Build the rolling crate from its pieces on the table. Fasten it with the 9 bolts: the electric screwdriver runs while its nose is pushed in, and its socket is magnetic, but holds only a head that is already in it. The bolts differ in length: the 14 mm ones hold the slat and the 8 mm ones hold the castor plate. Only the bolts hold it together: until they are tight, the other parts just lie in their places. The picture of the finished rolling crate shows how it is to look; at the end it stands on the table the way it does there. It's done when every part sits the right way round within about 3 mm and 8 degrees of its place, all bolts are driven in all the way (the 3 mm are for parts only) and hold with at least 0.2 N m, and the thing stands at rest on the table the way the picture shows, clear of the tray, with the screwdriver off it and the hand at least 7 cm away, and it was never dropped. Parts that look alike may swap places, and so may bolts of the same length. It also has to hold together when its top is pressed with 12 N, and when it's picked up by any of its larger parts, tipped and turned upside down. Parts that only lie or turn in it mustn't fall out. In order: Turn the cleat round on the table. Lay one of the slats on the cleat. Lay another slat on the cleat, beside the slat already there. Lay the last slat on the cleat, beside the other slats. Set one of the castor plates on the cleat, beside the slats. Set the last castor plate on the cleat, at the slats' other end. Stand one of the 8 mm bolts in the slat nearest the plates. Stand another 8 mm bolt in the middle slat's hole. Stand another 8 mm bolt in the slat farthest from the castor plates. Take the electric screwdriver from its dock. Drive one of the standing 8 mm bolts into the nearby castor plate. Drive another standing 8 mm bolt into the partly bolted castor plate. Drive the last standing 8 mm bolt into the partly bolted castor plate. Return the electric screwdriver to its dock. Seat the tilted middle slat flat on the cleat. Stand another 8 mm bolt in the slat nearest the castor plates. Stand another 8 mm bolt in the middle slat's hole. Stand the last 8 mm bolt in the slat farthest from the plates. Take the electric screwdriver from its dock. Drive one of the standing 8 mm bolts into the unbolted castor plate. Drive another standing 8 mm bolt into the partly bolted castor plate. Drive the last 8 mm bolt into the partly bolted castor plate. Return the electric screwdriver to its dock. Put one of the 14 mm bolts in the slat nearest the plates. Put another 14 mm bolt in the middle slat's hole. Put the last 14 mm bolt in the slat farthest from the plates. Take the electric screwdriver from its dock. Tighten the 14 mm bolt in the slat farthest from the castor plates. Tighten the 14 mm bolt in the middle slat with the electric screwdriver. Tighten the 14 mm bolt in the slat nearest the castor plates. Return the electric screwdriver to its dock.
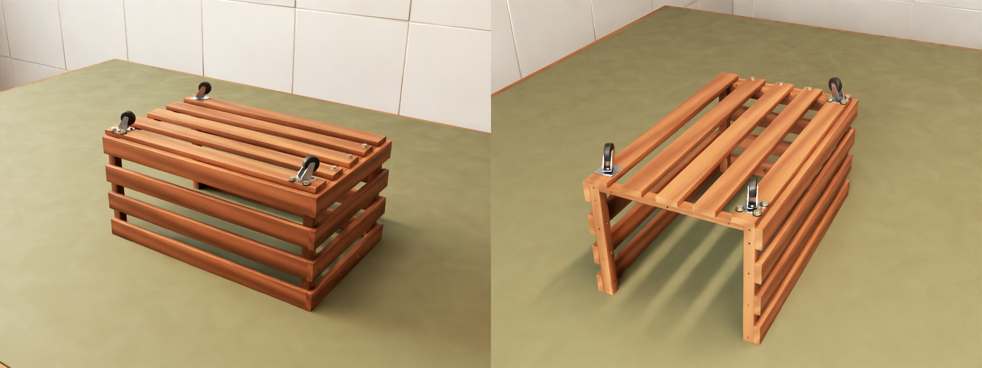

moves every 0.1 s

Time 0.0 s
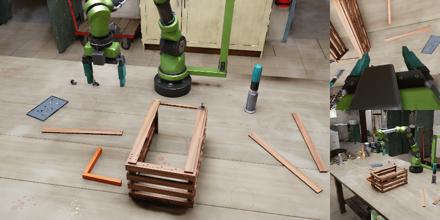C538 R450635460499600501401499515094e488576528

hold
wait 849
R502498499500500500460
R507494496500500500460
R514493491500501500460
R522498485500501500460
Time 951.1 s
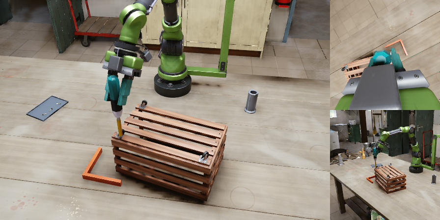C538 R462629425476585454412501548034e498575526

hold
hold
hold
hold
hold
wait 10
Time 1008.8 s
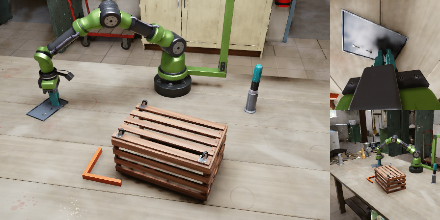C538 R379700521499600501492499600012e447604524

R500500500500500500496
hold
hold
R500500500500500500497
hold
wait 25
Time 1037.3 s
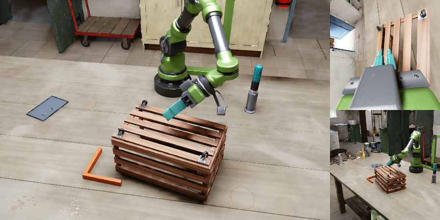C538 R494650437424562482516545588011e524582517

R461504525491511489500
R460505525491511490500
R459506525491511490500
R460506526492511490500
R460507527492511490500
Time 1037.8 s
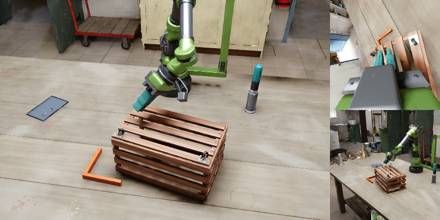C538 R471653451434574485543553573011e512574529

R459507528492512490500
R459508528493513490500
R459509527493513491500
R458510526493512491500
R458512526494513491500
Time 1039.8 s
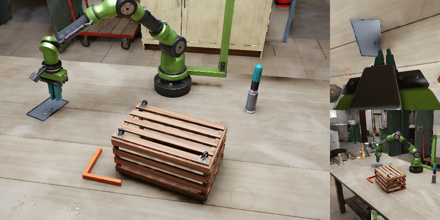C538 R385684507491600500595509468011e459594519

R480523514500514494500
R485521510500511495500
R489520507501508496500
R494516504501505498500
R497511502
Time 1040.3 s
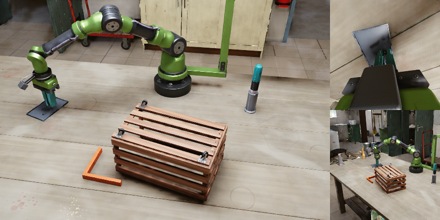C538 R378695512500600502587501451011e448606518

R498507501
hold
hold
hold
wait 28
R500501499
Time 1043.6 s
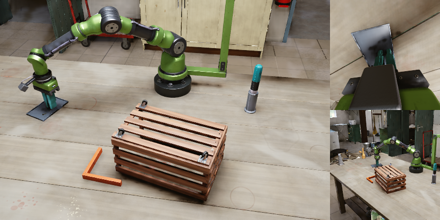C538 R377697513500600502587501451011e447607518

R501503499
R501505500
R500506500
R500505500
R500504500
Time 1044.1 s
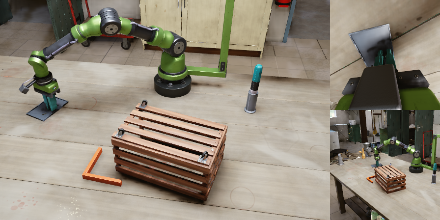C538 R377700512500600502587501451011e447608518

R500503500
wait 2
R500500500500500500497
R500500500500500500497
R500500500500500500504
hold
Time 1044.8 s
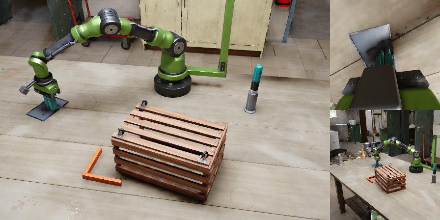C538 R377701512500600502587501451007e447609518

R500500500500500500504
hold
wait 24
R500497500
R500494500
R502487499
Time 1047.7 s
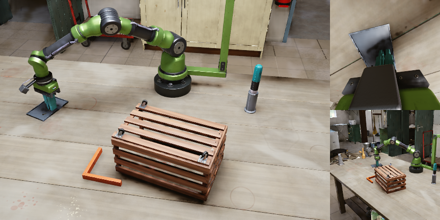C538 R377700512500600502587501451006e447608518

R504479498500498501500e508485504
R508474496500494503500
R514471492500490505500
R521469487500487507500
R526468483500485508500
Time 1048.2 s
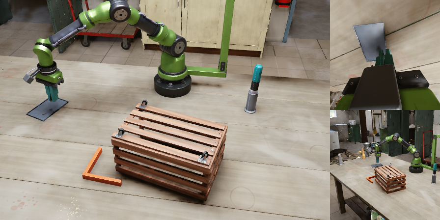C538 R384685509492600501593508464006e458595519

R531470481501484508500
R535473480502484508500
R537476478503484509500
R538478476503484509500
R540480474503485508500
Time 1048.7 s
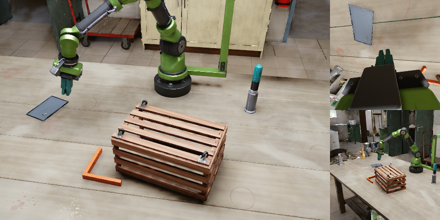C538 R403670497474597498597526495006e482579525

R542480474504485508500
R544482475505485508500
R544484475505486508500
R543485475505486509500
R543487475505486509500
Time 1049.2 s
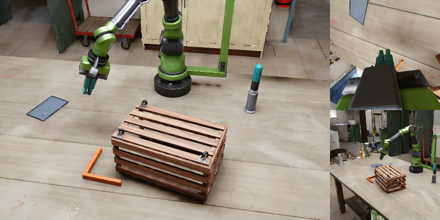C538 R427660483458591496588541525006e498572536

R544488475506486508500
R544487474507486509500
R543488473507487509500
R542489473507487509500
R543490474507487509500
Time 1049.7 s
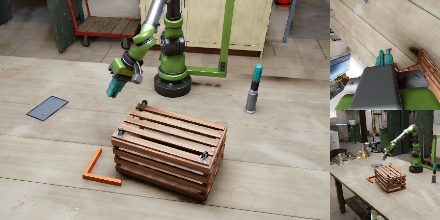C538 R452653469444583494569551551006e504571539

R544491475508487509500
R544492474509488509500
R544492474509488509500
R544492475509488509500
R545493475510488510500
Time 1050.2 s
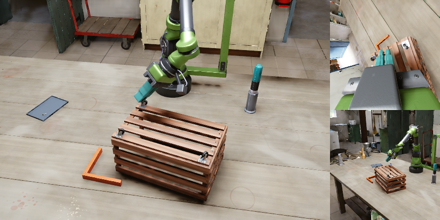C538 R477648455432572491545551573006e512574530

R545494475511489510500
R544495475511489510500
R543497475511489510500e523518474
R542499475511490510500
R540499475511490510500
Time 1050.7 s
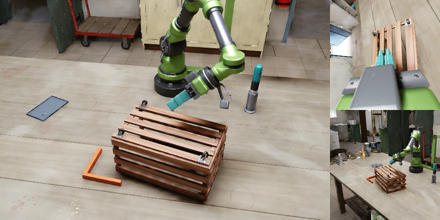C538 R502645441420559490519540590006e526584516

R541499475512490510500
R540501477513491510500
R538502478513492510500
R536504479513492510500
R533507480513492510500
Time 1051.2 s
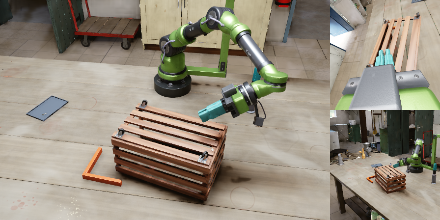C538 R524646429411545490498518598006e543604504

R527510483512493510500
R520513486511494509500
R512517490508495506500
R504520494504497503500
R499516497502499501500
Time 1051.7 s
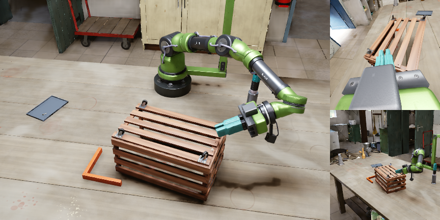C538 R533654422407534488488501599006e551623497

R497510499
R498505500500500500500
R499501500
hold
hold
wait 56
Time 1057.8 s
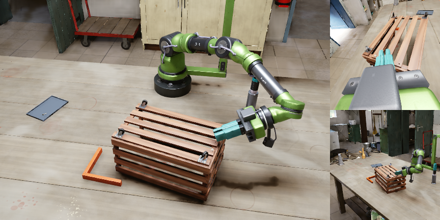C538 R532657422407534488488500599006e550624497

R500502500
R500504499
R499505499
R500504500
R500503501
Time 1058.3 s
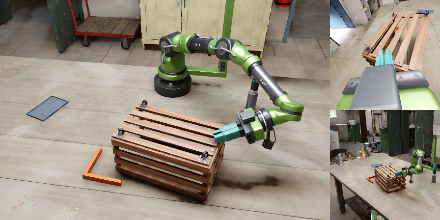C538 R532659422407534488488500599006e550625496

R500502500
R500501500
hold
R499502500
hold
R498502500
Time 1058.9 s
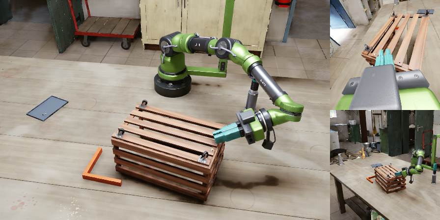C538 R532659422407534488487500599006e550625497

hold
hold
R499501500
hold
hold
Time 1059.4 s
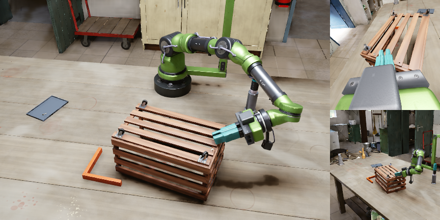C538 R532660422407535488487500599006e550624497

R500500500
R500501500
hold
hold
hold
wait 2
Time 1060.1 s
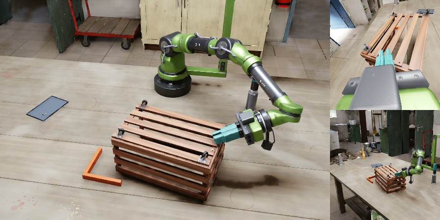C538 R532660422407534488487500599006e550625496

hold
hold
hold
hold
hold
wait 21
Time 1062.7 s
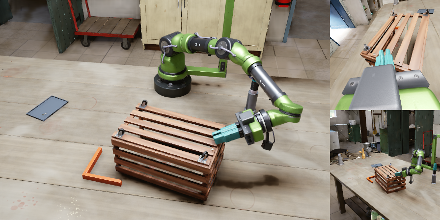C538 R532660422407534488487500599006e550625496

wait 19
R500501500500500500515
R500501500500500500505
hold
hold
hold
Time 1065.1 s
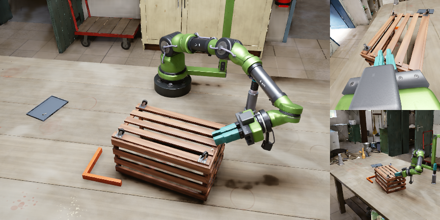C538 R532660422407534488487500599011e550625496

hold
hold
hold
hold
hold
